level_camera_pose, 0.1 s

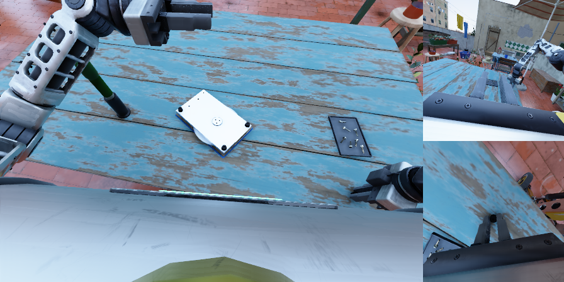R 402 447 56, 0 100 0, -70 0 -72, 15. L -11 151 320, 100 0 -7, -7 0 -100, 27. Base. Head 4 64. Camera 1226, 0 90 44, 100 0 0
R601612264500600500430500428015 L497538330600500493493500400027 B500500500 E500500

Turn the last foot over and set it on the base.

R600609264499600500430500429000
